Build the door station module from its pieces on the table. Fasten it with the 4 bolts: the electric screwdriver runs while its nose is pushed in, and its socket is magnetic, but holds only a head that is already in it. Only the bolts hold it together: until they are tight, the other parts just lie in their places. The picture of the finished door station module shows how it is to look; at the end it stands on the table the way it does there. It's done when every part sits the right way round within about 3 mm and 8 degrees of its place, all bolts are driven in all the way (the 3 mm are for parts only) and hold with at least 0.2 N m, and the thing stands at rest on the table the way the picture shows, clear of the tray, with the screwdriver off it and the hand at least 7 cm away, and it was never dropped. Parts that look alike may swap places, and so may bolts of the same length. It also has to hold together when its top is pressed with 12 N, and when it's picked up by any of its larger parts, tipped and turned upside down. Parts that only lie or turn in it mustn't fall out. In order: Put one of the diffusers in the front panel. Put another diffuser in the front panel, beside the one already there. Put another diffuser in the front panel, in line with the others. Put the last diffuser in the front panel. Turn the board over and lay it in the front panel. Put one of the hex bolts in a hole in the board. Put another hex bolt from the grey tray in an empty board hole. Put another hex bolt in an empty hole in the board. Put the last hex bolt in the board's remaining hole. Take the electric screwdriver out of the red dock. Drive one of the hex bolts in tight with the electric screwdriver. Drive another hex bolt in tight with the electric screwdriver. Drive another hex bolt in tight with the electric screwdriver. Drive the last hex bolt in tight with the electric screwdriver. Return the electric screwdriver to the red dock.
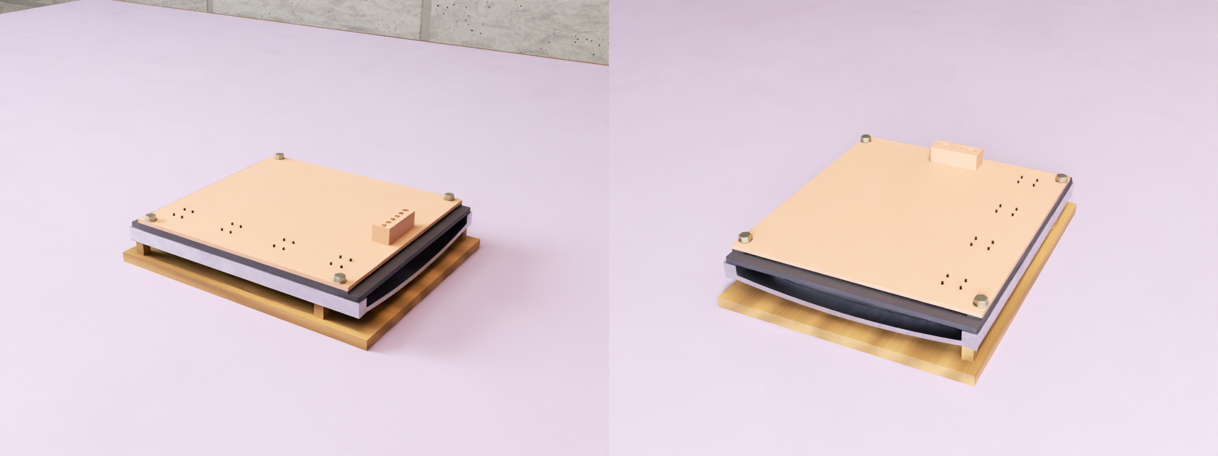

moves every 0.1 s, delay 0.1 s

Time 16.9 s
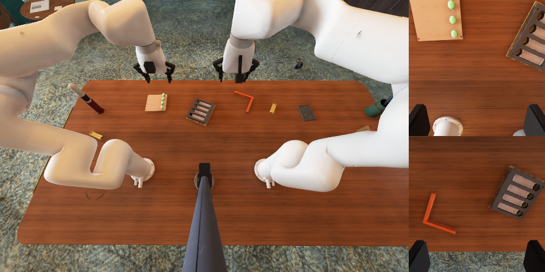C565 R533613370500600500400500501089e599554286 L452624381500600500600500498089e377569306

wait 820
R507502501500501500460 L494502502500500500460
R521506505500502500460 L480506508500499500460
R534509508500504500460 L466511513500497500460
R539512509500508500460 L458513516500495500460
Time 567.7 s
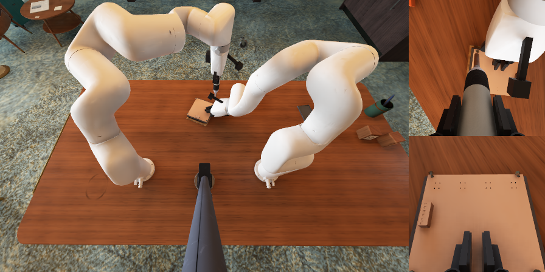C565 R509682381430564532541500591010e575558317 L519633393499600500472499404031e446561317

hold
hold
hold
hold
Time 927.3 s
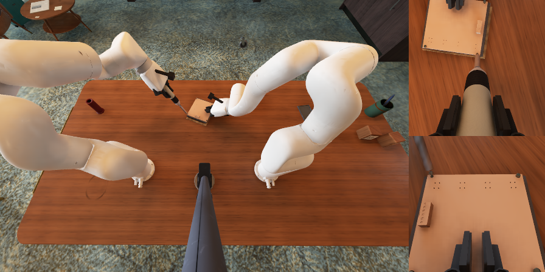C565 R509682382430563532541499591010e575558317 L458645381542591492473504404031e415553287

L503502500
L503503500
L503503500
L502503499
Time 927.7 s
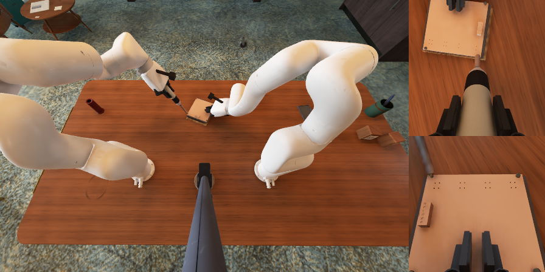C565 R509682382430563532541499591010e575558317 L459645381542590491473503404031e416553288

hold
L501503500
hold
hold
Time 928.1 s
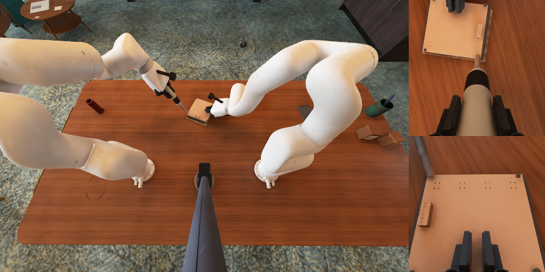C565 R509682382430563532541499591010e575558317 L459645381543590491473503404031e416553288

hold
hold
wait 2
Le507500498
hold
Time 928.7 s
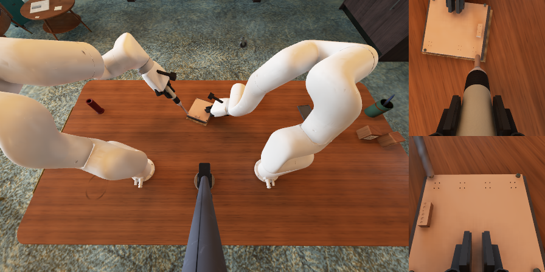C565 R509682382430563532541499591010e575558317 L460645381543590491473503404031e416553289

hold
hold
hold
hold
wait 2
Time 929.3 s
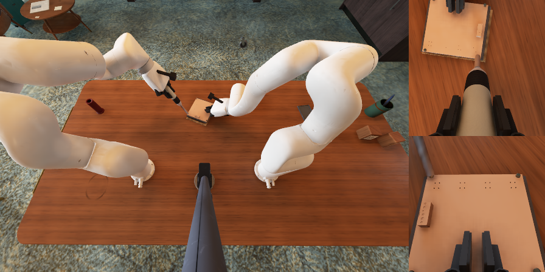C565 R509682382430563532541499591010e575558317 L460645381543590491473503404031e418553288

hold
hold
hold
hold
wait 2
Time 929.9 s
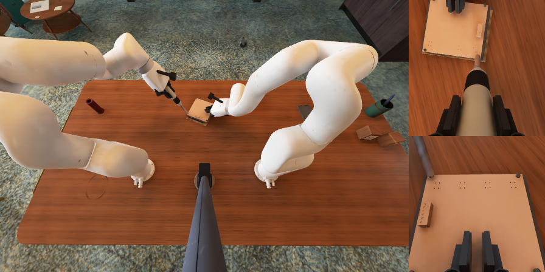C565 R509682382430563532541499591010e575558317 L460645381543590491473503404031e418553288

hold
hold
hold
hold
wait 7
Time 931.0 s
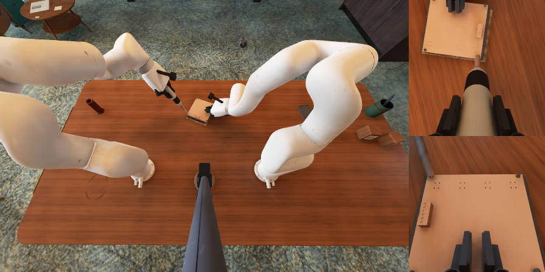C565 R509682382430563532541499591010e575558317 L460645381543590491473503404031e418553288

hold
hold
hold
hold
hold
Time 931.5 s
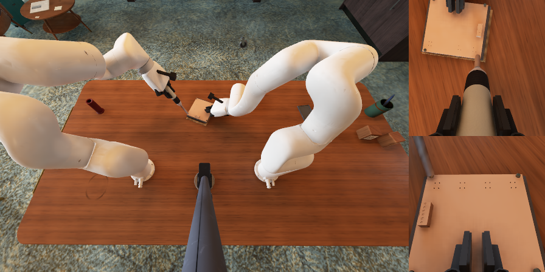C565 R509682382430563532541499591010e575558317 L460645381543590491473503404031e418553288

hold
hold
hold
hold
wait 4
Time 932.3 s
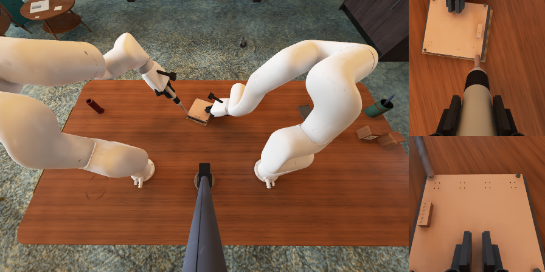C565 R509682382430563532541499591010e575558317 L460645381543590491473503404031e418553288

hold
hold
hold
hold
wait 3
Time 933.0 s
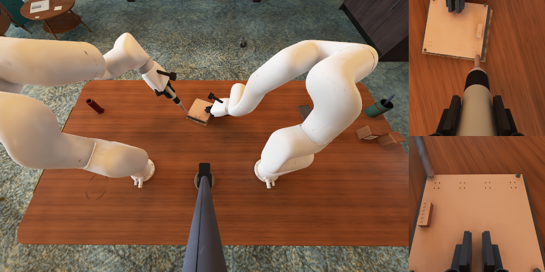C565 R509682382430563532541499591010e575558317 L460645381543590491473503404031e418553288

hold
hold
hold
hold
hold
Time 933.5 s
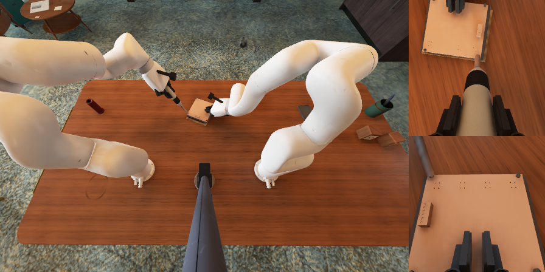C565 R509682382430563532541499591010e575558317 L460645381543590491473503404031e418553288

hold
hold
hold
hold
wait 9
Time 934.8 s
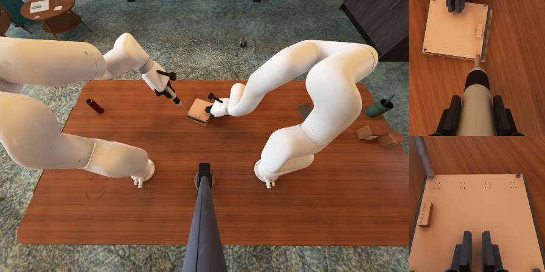C565 R509682382430563532541499591010e575558317 L460645381543590491473503404031e418553288

hold
hold
L501502500
L501501499
L500499499
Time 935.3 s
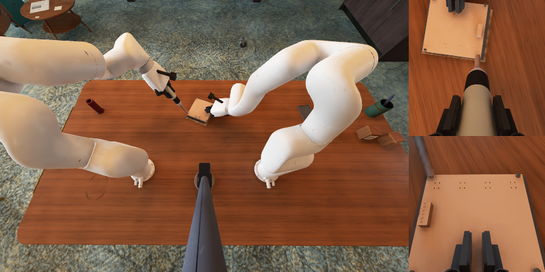C565 R509682382430563532541499591010e575558317 L460645381542590491473503404031e418553288

L500499500
L500499501
L500498501
L506496499501500504500
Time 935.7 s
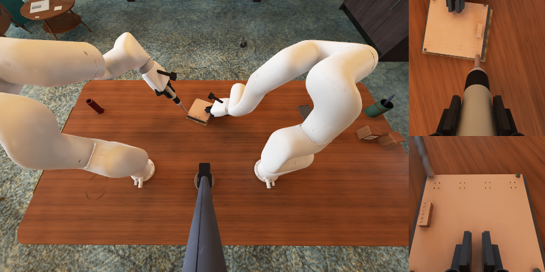C565 R509682382430563532541499591010e575558317 L460645381542590491473503404031e418553288

L514493497502500510500
L521493495503500514500
L522494494504500515500
L521495494503500514500
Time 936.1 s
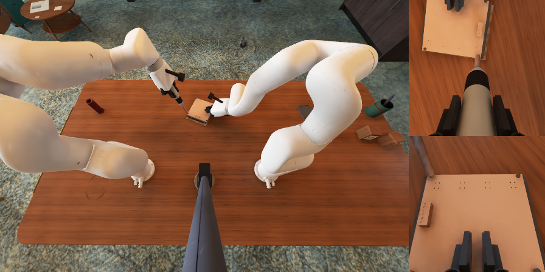C565 R509682382430563532541499591010e575558317 L466642380528596495473503404031e418553286

L522497494503500514500
L522499494503500514500
L523501494503500514500
L517500495502501510500
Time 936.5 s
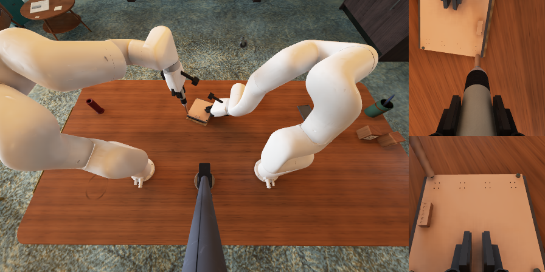C565 R509682382430563532541499591010e575558317 L475641377506600500473502404031e421553286

hold
L501501499
hold
hold
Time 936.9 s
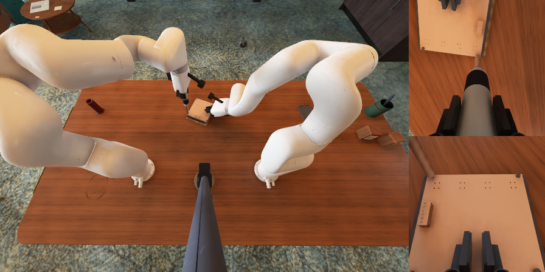C565 R509682382430563532541499591010e575558317 L478641377500600502472502404031e422553288

hold
hold
hold
hold
hold
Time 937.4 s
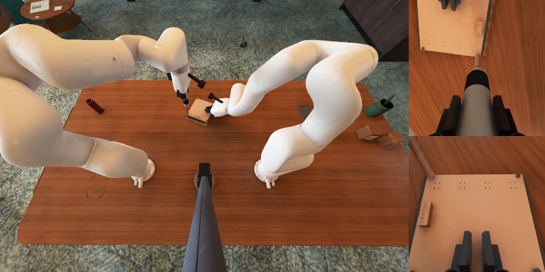C565 R509682382430563532541499591010e575558317 L478641376500600502472502404031e422553288

hold
hold
hold
hold
